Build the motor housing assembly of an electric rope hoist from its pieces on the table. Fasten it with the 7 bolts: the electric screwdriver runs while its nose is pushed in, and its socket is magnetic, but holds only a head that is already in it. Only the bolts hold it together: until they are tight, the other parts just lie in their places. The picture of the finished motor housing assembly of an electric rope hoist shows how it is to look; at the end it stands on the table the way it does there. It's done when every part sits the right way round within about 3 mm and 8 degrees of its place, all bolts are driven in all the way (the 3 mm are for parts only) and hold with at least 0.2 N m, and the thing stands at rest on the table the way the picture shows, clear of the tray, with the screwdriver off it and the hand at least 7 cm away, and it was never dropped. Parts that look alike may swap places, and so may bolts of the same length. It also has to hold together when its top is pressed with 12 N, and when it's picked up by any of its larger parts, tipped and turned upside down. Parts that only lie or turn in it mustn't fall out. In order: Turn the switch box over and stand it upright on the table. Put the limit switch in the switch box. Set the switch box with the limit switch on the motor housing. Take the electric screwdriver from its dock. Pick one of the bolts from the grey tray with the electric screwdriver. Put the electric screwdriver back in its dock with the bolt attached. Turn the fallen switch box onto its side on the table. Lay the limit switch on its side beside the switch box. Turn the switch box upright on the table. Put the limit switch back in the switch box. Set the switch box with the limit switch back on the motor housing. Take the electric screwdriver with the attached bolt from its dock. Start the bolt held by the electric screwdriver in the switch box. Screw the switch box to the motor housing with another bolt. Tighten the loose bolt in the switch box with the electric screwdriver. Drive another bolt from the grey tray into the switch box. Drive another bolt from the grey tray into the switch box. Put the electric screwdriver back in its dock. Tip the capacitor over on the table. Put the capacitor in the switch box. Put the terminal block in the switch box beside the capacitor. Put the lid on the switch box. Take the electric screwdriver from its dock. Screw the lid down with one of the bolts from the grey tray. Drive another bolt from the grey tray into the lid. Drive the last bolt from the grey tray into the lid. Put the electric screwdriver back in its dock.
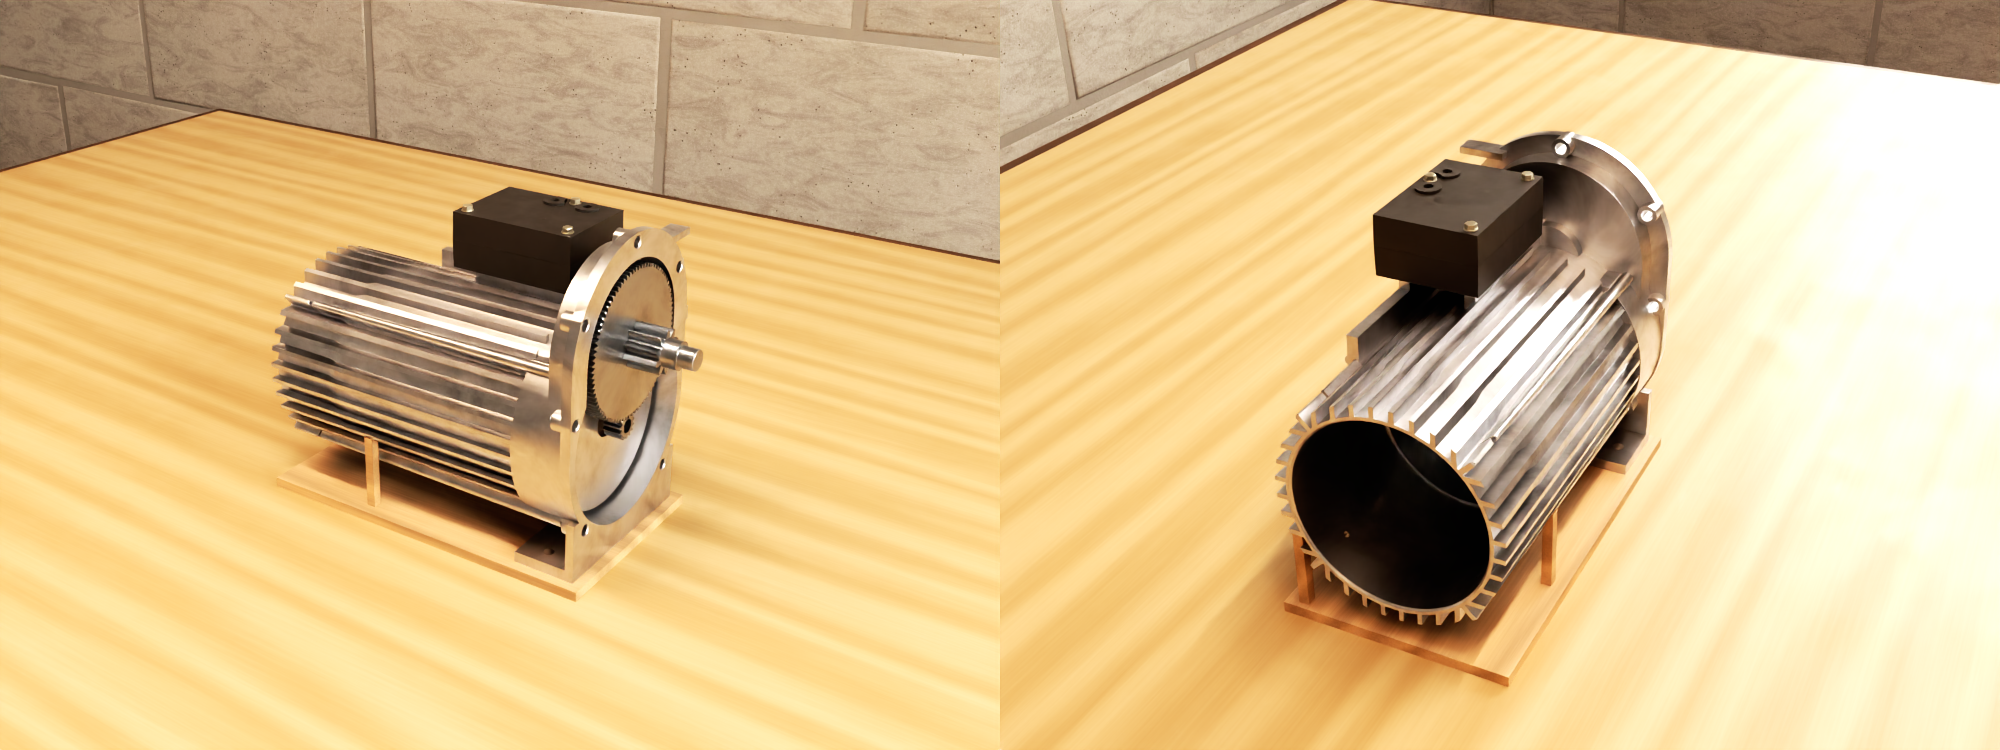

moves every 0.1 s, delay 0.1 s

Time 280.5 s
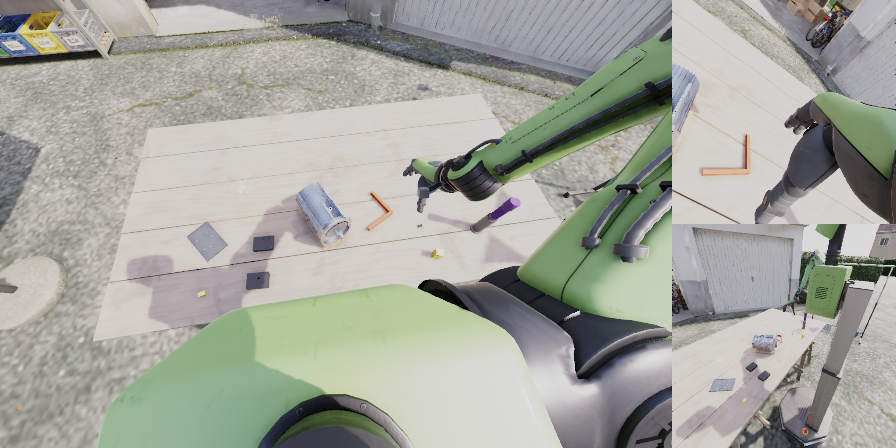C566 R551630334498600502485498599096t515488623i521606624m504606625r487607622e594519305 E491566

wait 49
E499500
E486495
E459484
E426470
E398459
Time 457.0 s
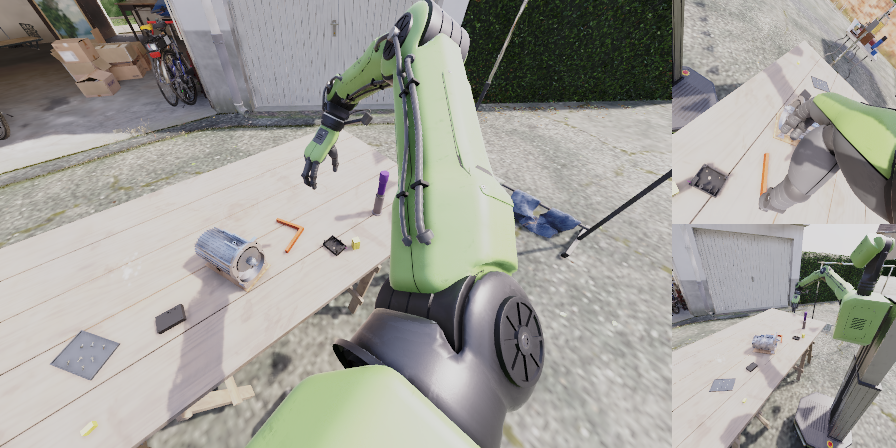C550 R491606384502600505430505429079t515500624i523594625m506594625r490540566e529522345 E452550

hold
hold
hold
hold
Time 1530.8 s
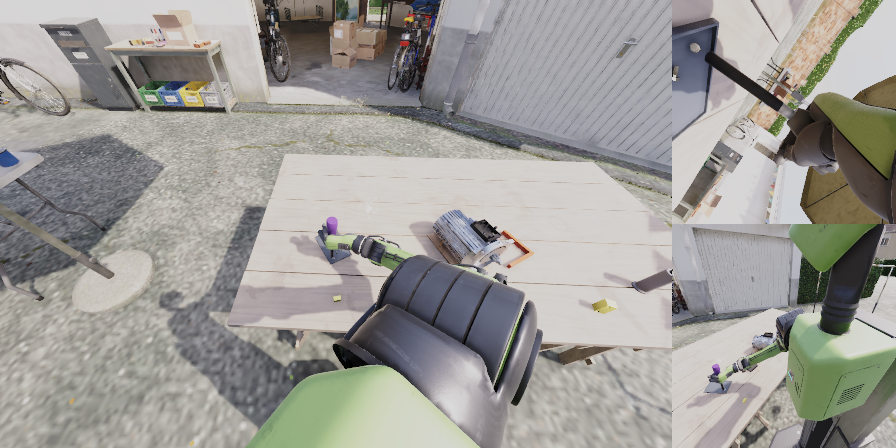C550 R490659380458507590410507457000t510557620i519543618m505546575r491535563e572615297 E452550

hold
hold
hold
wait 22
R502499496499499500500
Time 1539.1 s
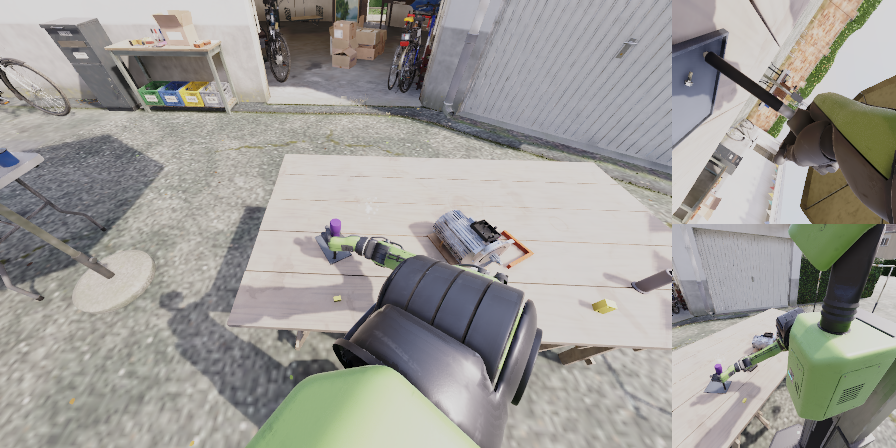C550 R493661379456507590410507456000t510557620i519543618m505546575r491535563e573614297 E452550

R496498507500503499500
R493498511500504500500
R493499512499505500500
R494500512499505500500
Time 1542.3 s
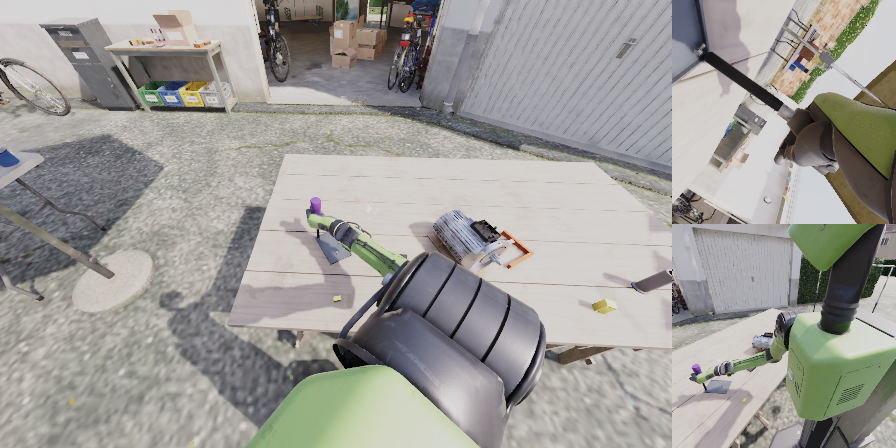C550 R481659403483506598402507483000t510557620i519543618m505546575r491535563e550624304 E452550

R506499504
hold
hold
hold
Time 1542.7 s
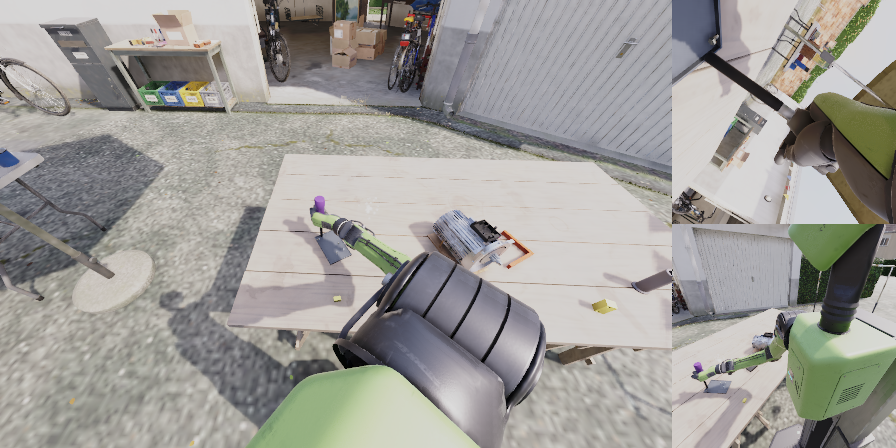C550 R484659405484506598402507483000t510557620i519543618m505546575r491535563e550623305 E452550

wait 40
Rt512526485
hold
hold
hold
hold
hold
hold
R499499499
R497500499499501499500
R497501499
R498503499
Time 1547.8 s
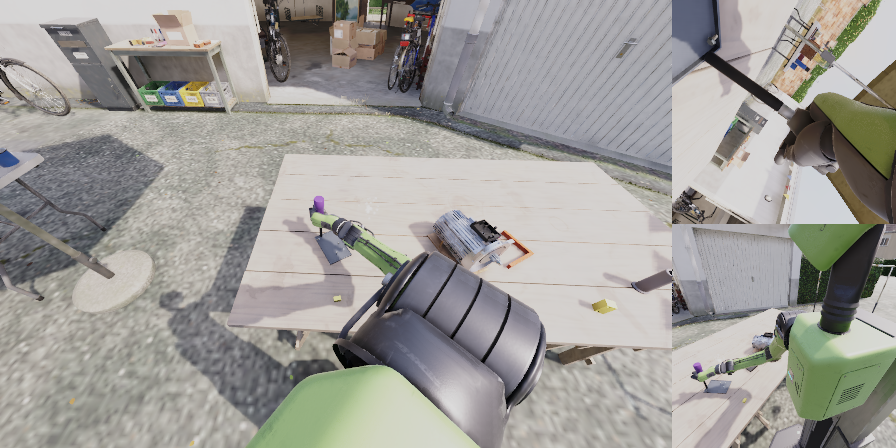C550 R483659405484506599402507484000t510557620i519543618m505546575r491535563e550623305 E452550

R500503499
R500501499499500500500
hold
hold
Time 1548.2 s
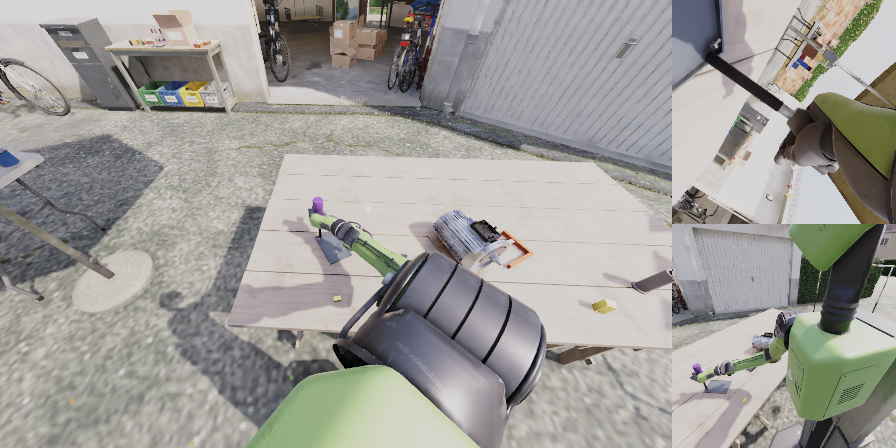C550 R482661405485507599401507485000t510557620i519543618m505546575r491535563e548624305 E452550

hold
hold
hold
R501499499
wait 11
R500500499
R500501499
R499501498
R498499498
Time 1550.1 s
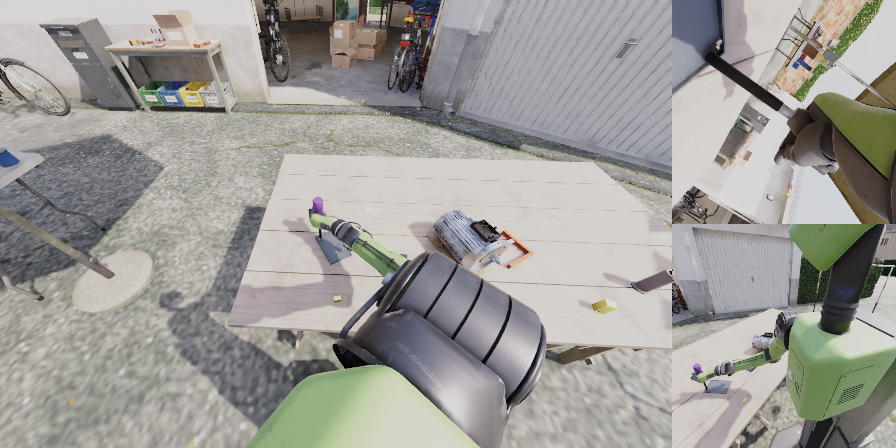C550 R483661405485507599401507485000t510557620i519543618m505546575r491535563e548624305 E452550

R498498497
R499498496
R500499495499499500500
R501499494
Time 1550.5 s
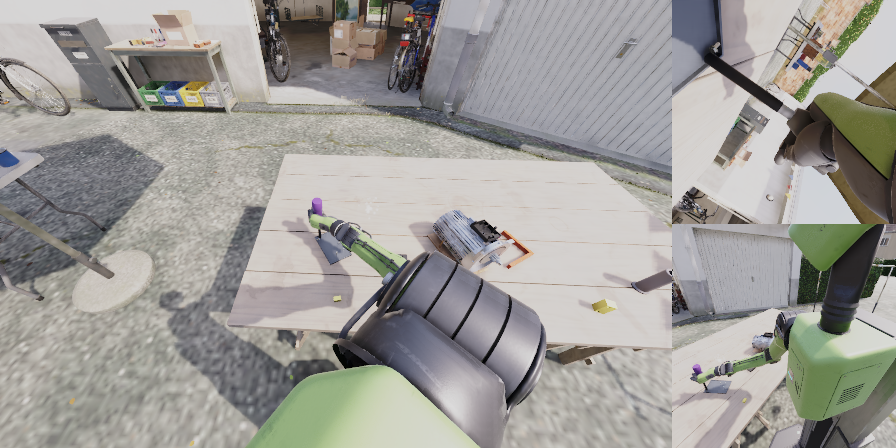C550 R482661405485507599402508484000t510557620i519543618m505546575r491535563e548624304 E452550

R502499495499499500500
R502499495500499500500
R502499495500499500500
R502499495499499500500
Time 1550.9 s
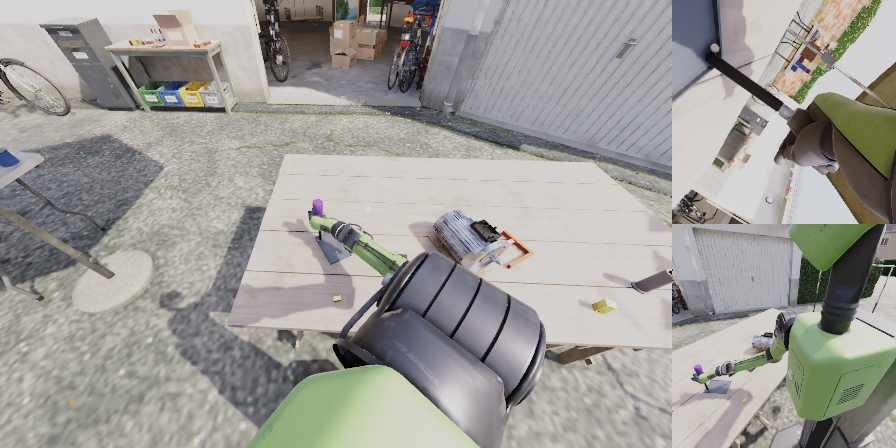C550 R482661403483507598402507483000t510557620i519543618m505546575r491535563e550624303 E452550

R501498496
hold
R501496500
R501494501500499500500
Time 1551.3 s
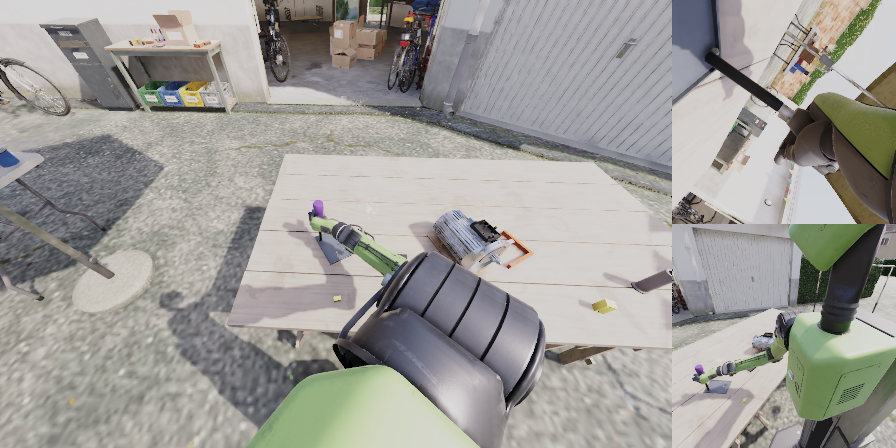C550 R483661401482507598402507482000t510557620i519543618m505546575r491535563e551624303 E452550

R502494500
R503495499
R503497499
hold
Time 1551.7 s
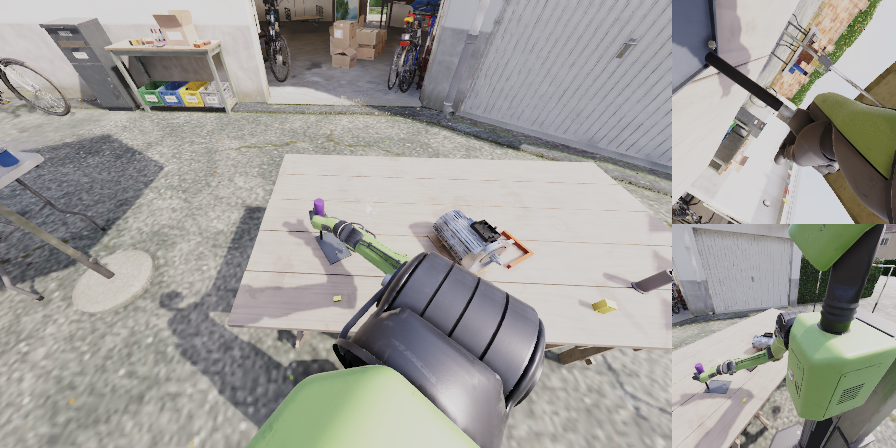C550 R483659402482507598402507481000t510557620i519543618m505546575r491535563e553623304 E452550

hold
hold
R500498499
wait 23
R500497499
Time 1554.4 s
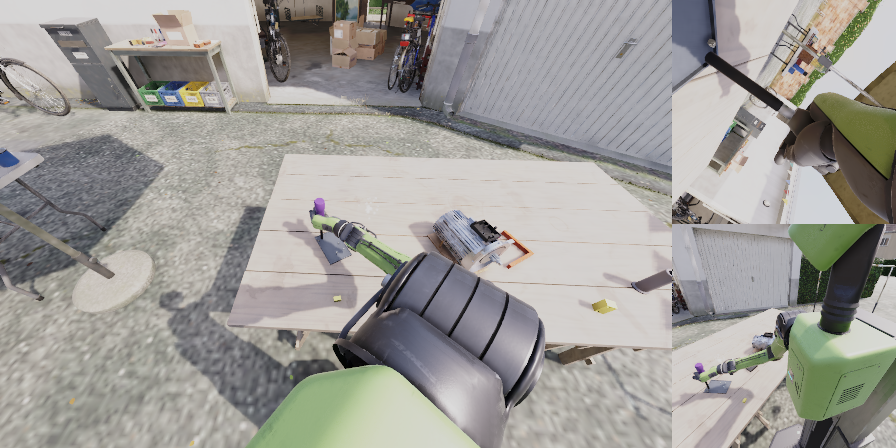C550 R484659402481507598402507481000t510557620i519543618m505546575r491535563e553623304 E452550

R500491499499499500500
R500489499
R500493498
hold
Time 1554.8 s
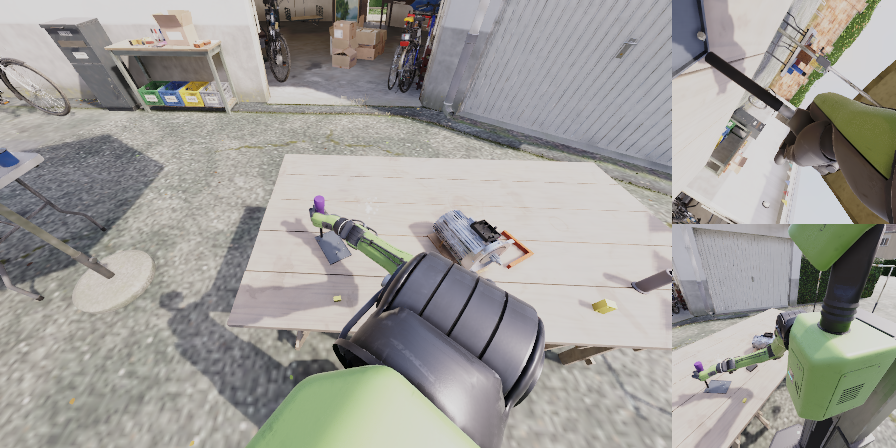C550 R483656402481507598402507480000t510557620i519543618m505546575r491535563e555622304 E452550

hold
hold
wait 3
R504497500501499499500
R509493501504498496500
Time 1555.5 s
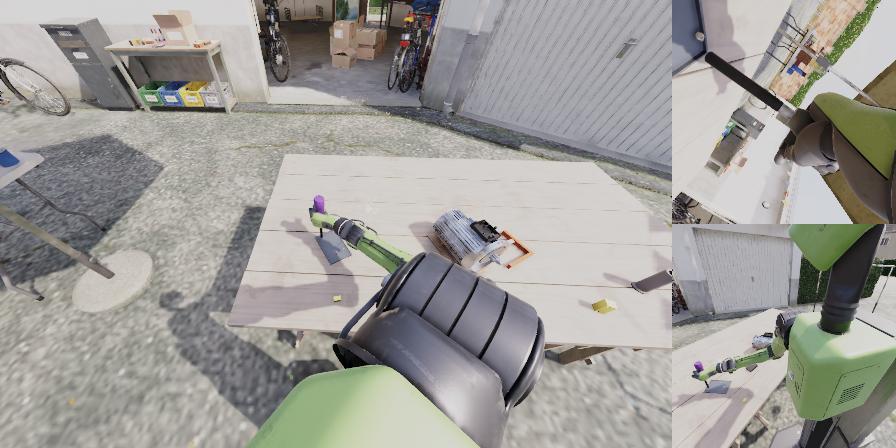C550 R483656402480507598402507480000t510557620i519543618m505546575r491535563e555621304 E452550

R515490503507496494500
R519487503510494492500
R521485503511493490500
R519483502512493491500
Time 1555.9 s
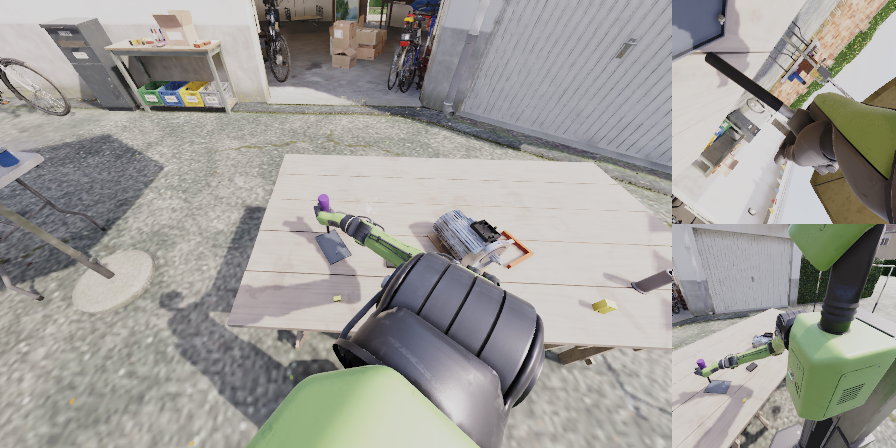C550 R489652403475498597405518476000t510557620i519543618m505546575r491535563e561617306 E452550

R516483501512492491500
R516483501511492491500
R514482501511492491500
R512481500511492491500
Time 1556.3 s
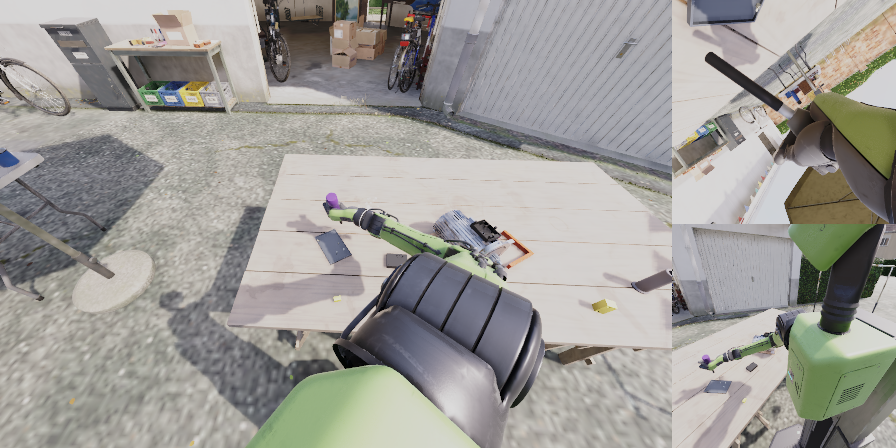C550 R496644404462485591412536469000t510557620i519543618m505546575r491535563e569609310 E452550

R510481498511491491500
R508482497511491491500
R507483496511490492500
R506483495510490492500
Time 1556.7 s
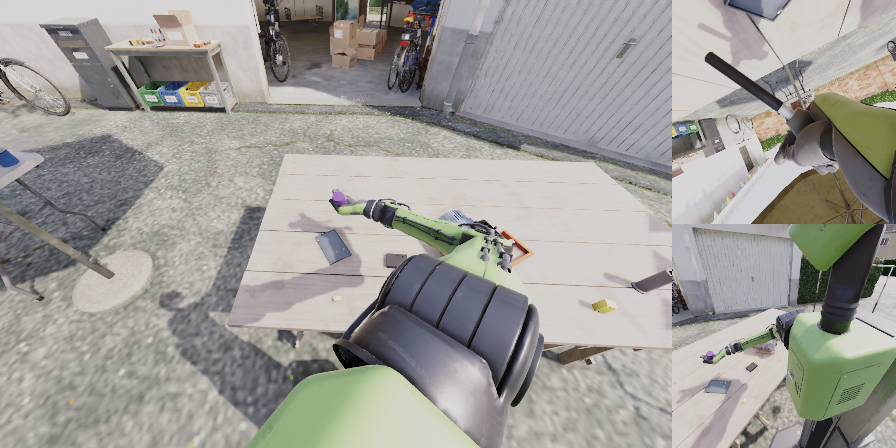C550 R501636403448476582423554466000t510557620i519543618m505546575r491535563e575599314 E452550

R505483494510490492500
R504483493510489492500
R503483493509488492500
R501483493509488493500
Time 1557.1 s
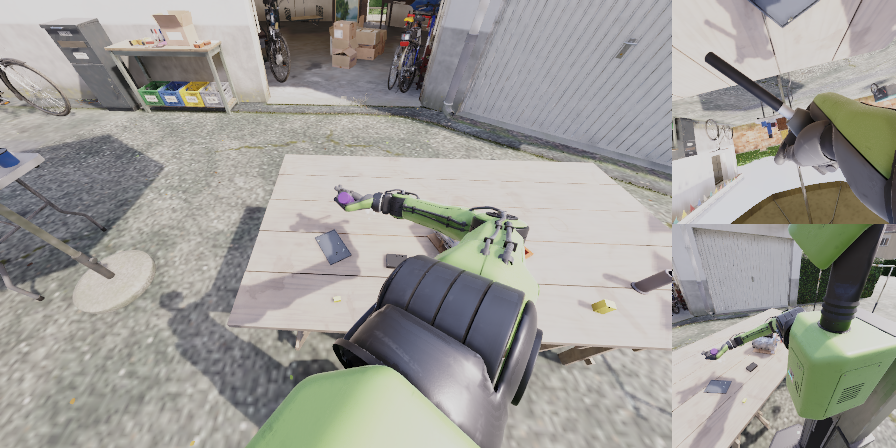C550 R502629401432471568436568465000t510557620i519543618m505546575r491535563e579590318 E452550

R499484492509488493500
R499484491509487493500
R498485490508486493500
R498486489508487493500
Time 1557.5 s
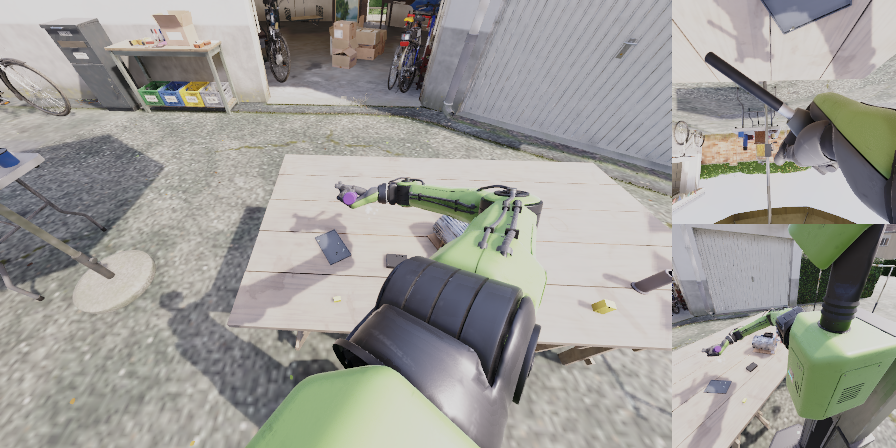C550 R502622396418471549450579465000t510557620i519543618m505546575r491535563e581579322 E452550

R498487488508486494500
R498487487507486494500
R497488487507486494500
R496488486507485494500
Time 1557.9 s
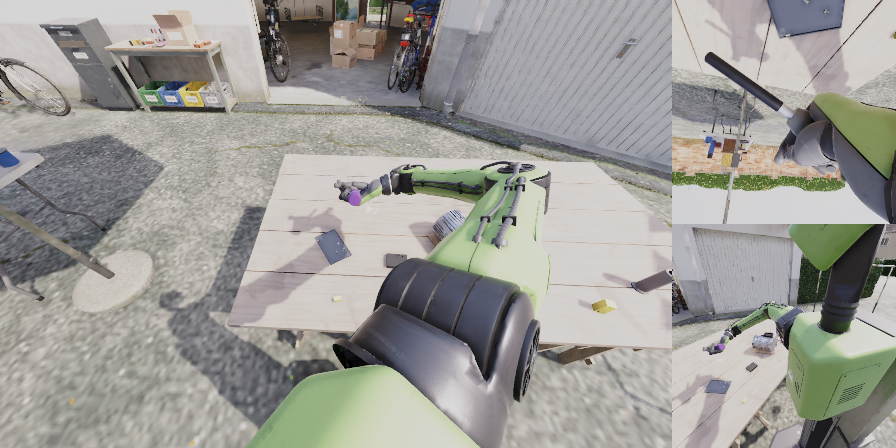C550 R501617391407474528466587466000t510557620i519543618m505546575r491535563e580569327 E452550

R496489485506484494500
R495489485506484495500
R494490485505484495500
R494491483504484495500
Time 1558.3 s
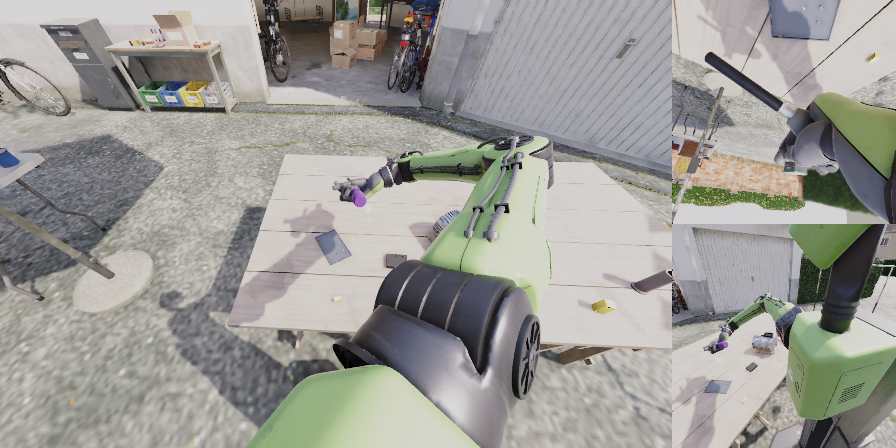C550 R499612384402480503480593469000t510557620i519543618m505546575r491535563e577559331 E452550

R495492483504484496500
R495492483504484496500
R495492483504484496500
R495492482503483496500
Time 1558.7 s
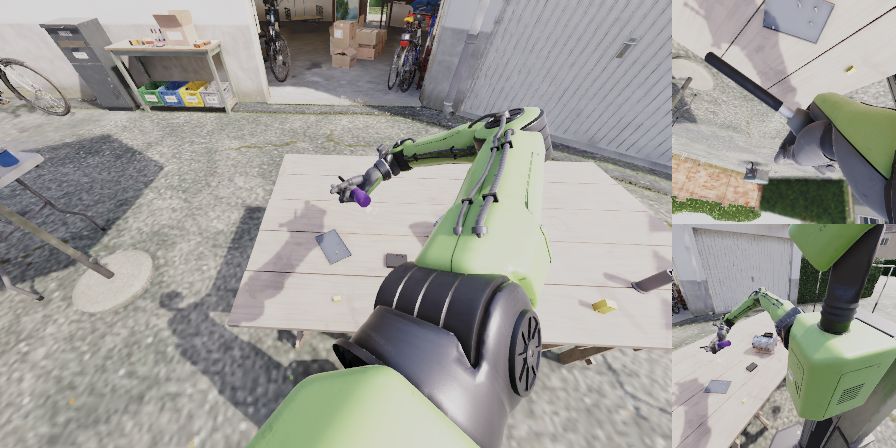C550 R496608375403486478493596472000t510557620i519543618m505546575r491535563e571549336 E452550

R495492481502483496500
R495493481501483497500
R495493481500483497500
R495493481500483497500
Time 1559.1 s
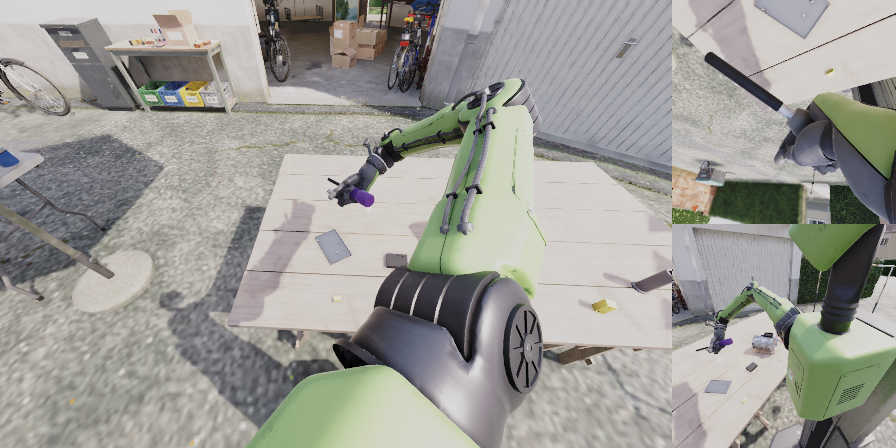C550 R494606366412491454504597475000t510557620i519543618m505546575r491535563e563542340 E452550

R495493483500485498500
R496494487499488498500
R498496492499492498500
R499498497500496499500
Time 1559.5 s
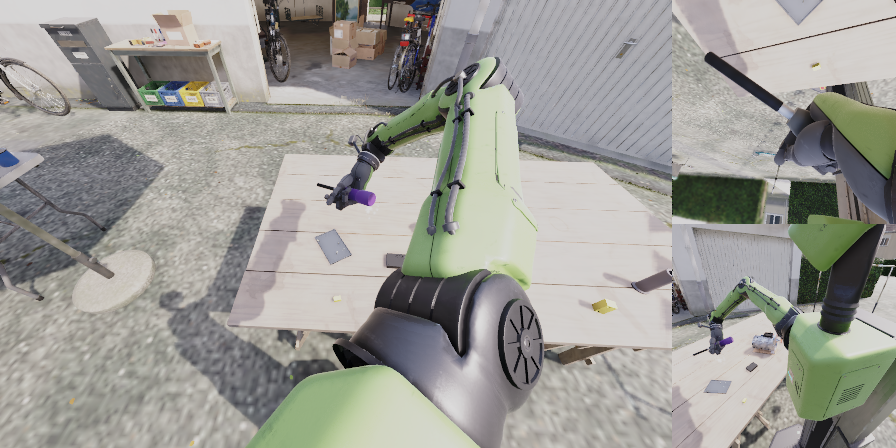C550 R493603358424493435512596475000t510557620i519543618m505546575r491535563e554536343 E452550

hold
hold
R499500500501500499500
R499500500
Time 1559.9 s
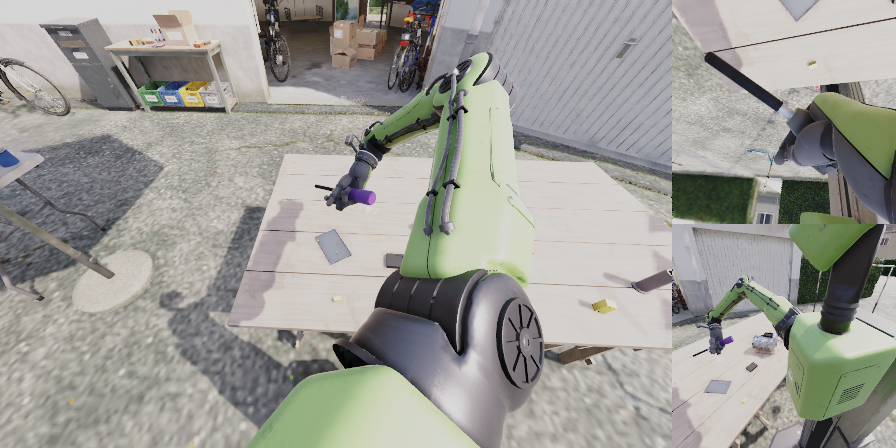C550 R493603357426493433513596476000t510557620i519543618m505546575r491535563e552536344 E452550

R499503500
R500510500e500510500
R500519500e500520500
R499525501e500526500
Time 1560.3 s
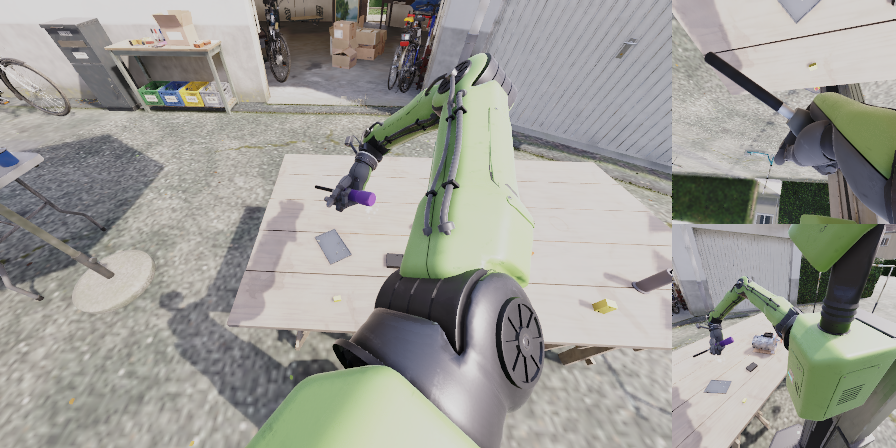C550 R493604357426494433513596476000t510557620i519543618m505546575r491535563e552536344 E452550

R499527501e500529500
R499529501e500532500
R498528501e499533500
R498525501e499532500
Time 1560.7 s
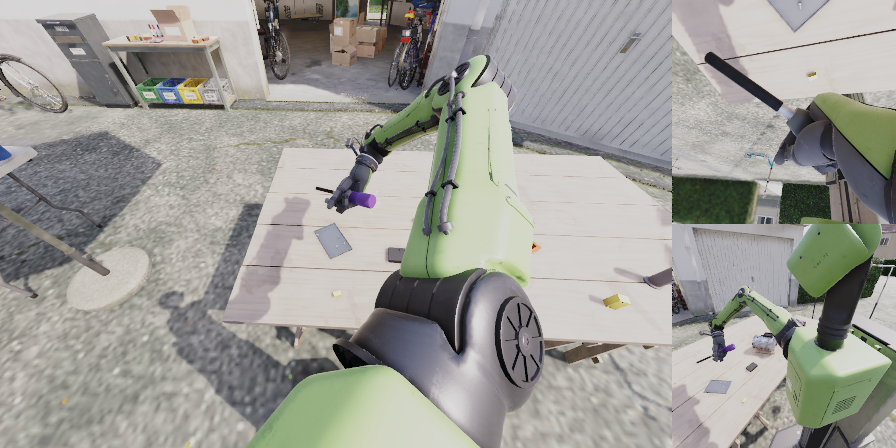C550 R493605357426494433514596477000t510557620i519543618m505546575r491535563e552537344 E452550

R497520502e499529499
R497513502e499522499
R498505501
hold
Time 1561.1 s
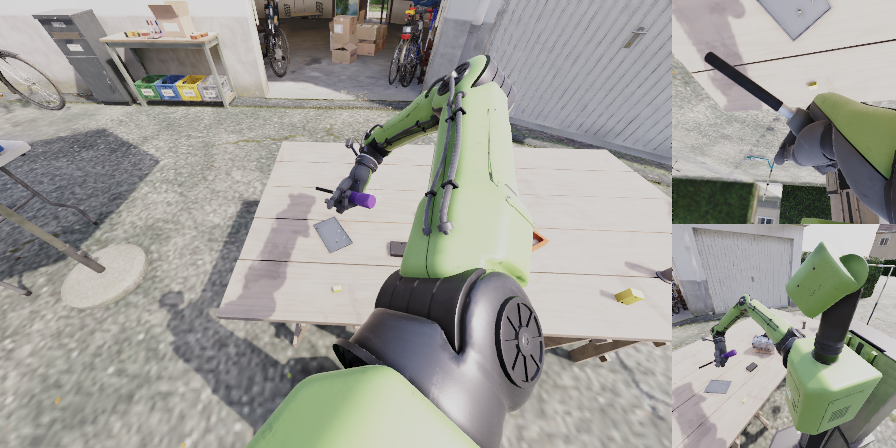C550 R493604357426494433513596477000t510557620i519543618m505546575r491535563e552536344 E452550

hold
hold
R499501501
R500500500
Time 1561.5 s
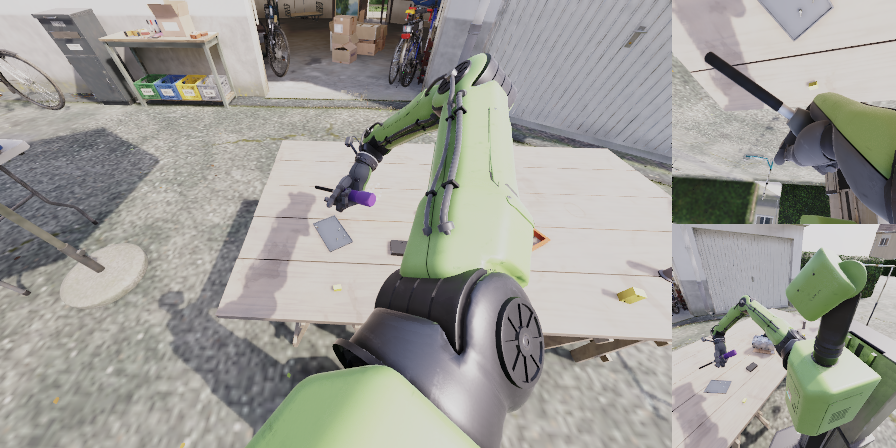C550 R493604357426494433513596476000t510557620i519543618m505546575r491535563e552536344 E452550

R500502500
R499508500e500508500
R499516500e500517500
R499523501e500524500
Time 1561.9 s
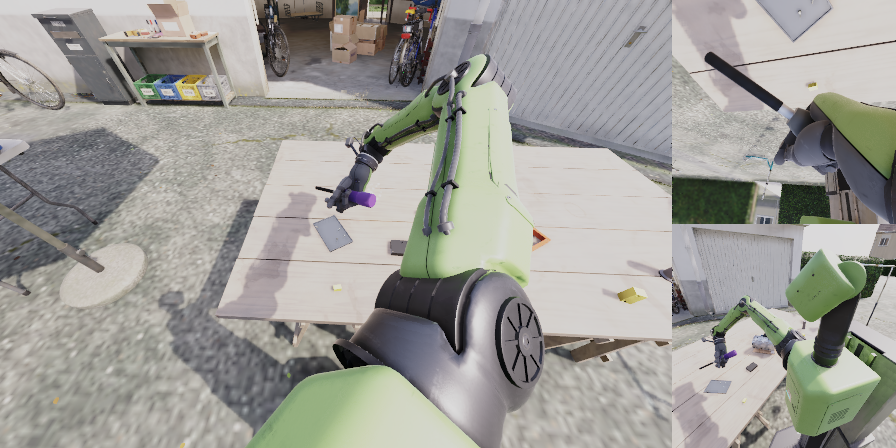C550 R493604357426494433513596476000t510557620i519543618m505546575r491535563e552536344 E452550

R499527501e500527500
R499529500e500531500
R498529501e499532500
R498527501e499532500
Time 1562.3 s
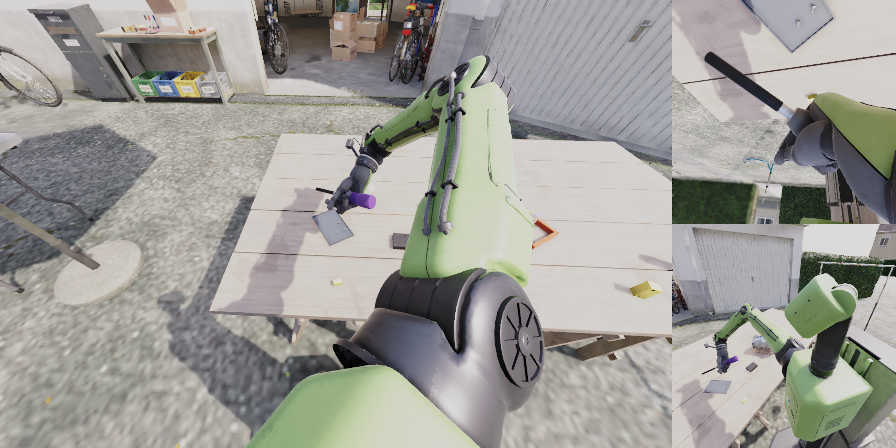C550 R493606356426494433514596477000t510557620i519543618m505546575r491535563e552537344 E452550

R498522502e499530500
R498515502e499524499
R498507502e499515500
R498502501
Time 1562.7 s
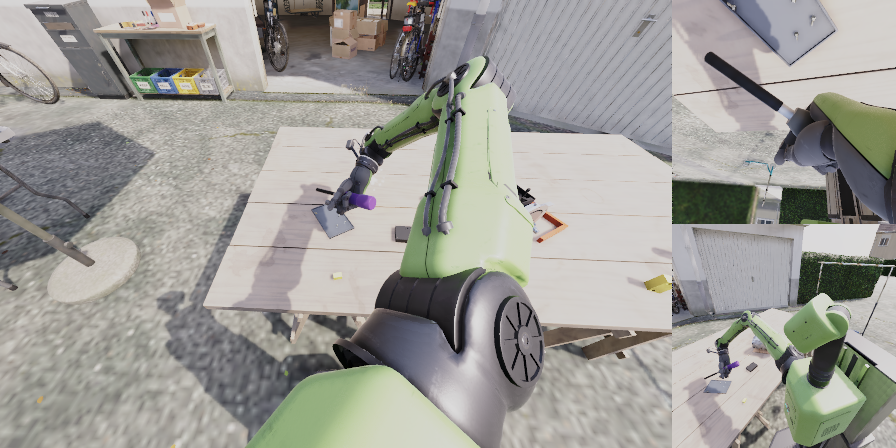C550 R493606357426494433514596477000t510557620i519543618m505546575r491535563e552537344 E452550

R499500500501500499500
hold
hold
R499500500
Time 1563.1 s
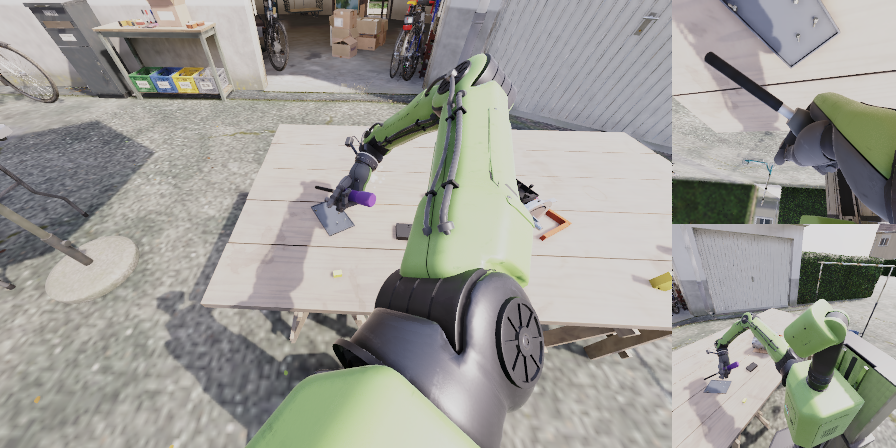C550 R493604357426494433513596476000t510557620i519543618m505546575r491535563e552536344 E452550

R499501500
R499506500e500507500
R500514500e500516500
R500522500e500524500
R499526501e500528500
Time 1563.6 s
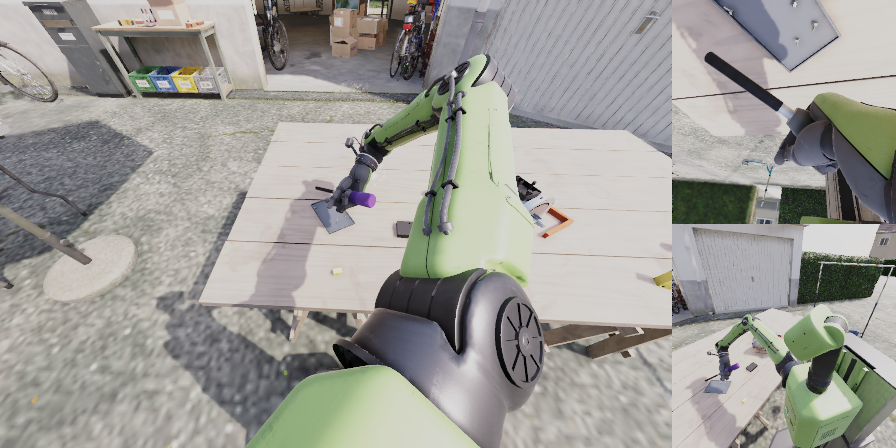C550 R493605357426494433513596477000t510557620i519543618m505546575r491535563e552535344 E452550

R499529501e500532500
R498529501e500534500
R498527501e500534500
R498524501e500532499
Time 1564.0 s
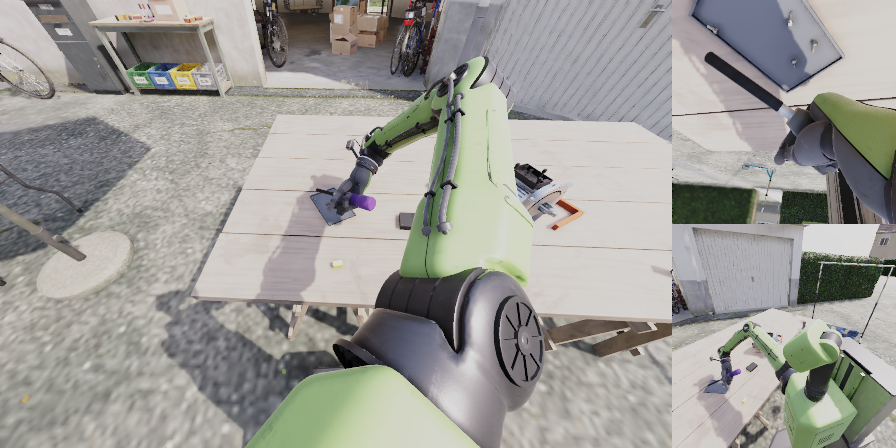C550 R493607357426495433514597478000t510557620i519543618m505546575r491535563e552536344 E452550

R498517502e499527499
R498509502e499518499
hold
hold
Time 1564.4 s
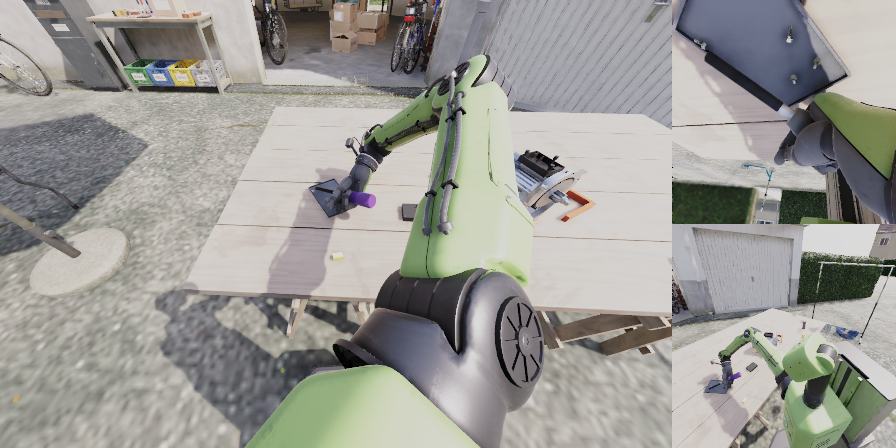C550 R493604357426494433513596476000t510557620i519543618m505546575r491535563e552536344 E452550

hold
hold
hold
R499500500
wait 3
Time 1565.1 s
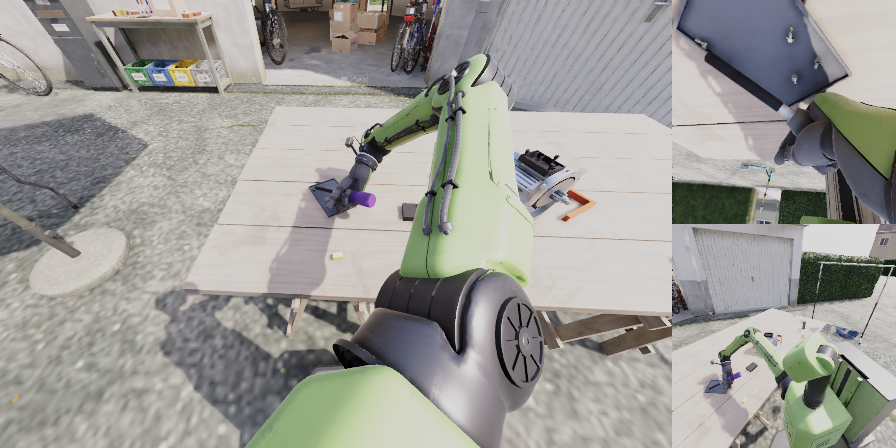C550 R493604357426494433514596477000t510557620i519543618m505546575r491535563e552536344 E452550

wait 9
R499502498500501500500
R500505496
R501506496500501500500
R501506496
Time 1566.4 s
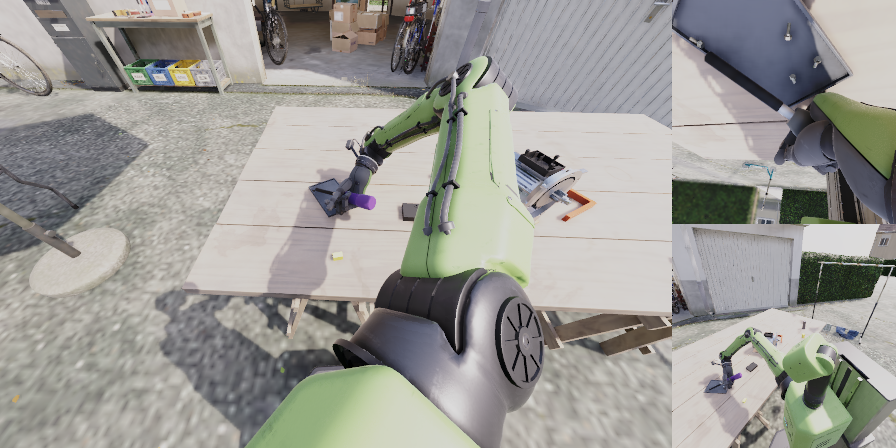C550 R493606356426493433513596476000t510557620i519543618m505546575r491535563e553537344 E452550

hold
R500500500500500499500
hold
R499500500
R499500500
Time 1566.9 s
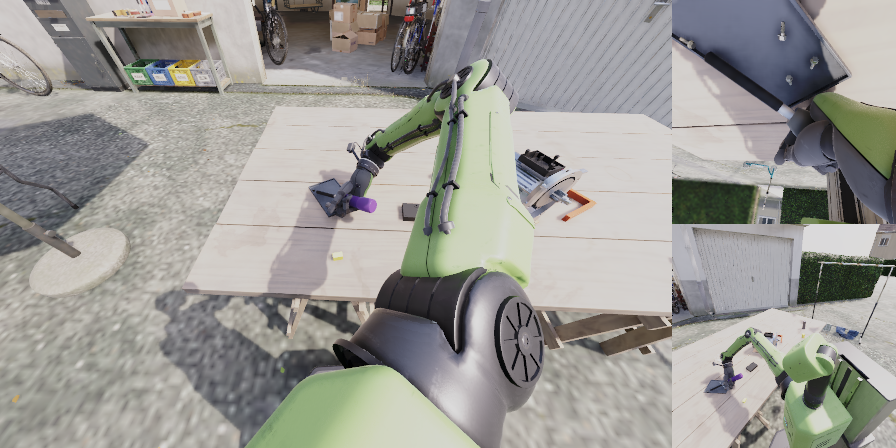C550 R493607355425493434512596475000t510557620i519543618m505546575r491535563e553538343 E452550

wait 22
R499500501501500499500
R500502506503499497500
R500504510504498496500
R497505511506498494500
R494504510506498494500
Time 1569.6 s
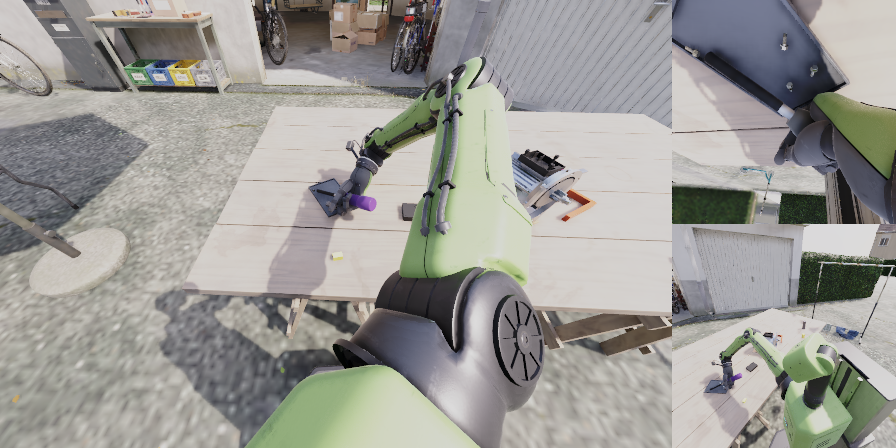C550 R494608357426497433515596479000t510557620i519543618m505546575r491535563e551537344 E452550

R494503504504498496500
R495502500
R497501499
R498500499
